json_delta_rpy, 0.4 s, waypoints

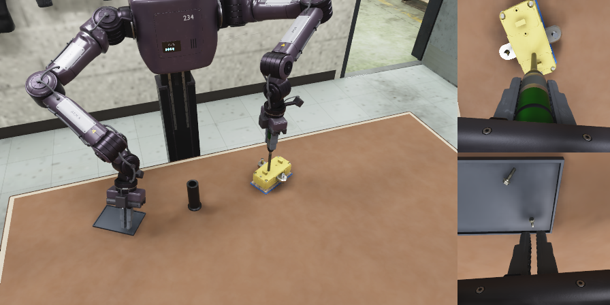R 542 -303 793, 37 -19 -91, 46 89 0, 7. L 476 214 946, 0 -3 -100, 100 0 0, 29. Base. Camera 1359 -214 1736, -72 23 -65, 31 95 -1

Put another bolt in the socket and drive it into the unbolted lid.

{"right": {"position": {"x": -0.9, "y": -0.6, "z": -13.2}, "rotation": {"roll": 0.0, "pitch": -0.1, "yaw": 0.2}, "grip": 0.07}, "left": {"position": {"x": -1.3, "y": 0.0, "z": 30.3}, "rotation": {"roll": 0.0, "pitch": -0.1, "yaw": 0.0}, "grip": 0.00}, "base": {"forward": 0.0, "left": 0.1, "turn_left": 0.0}}
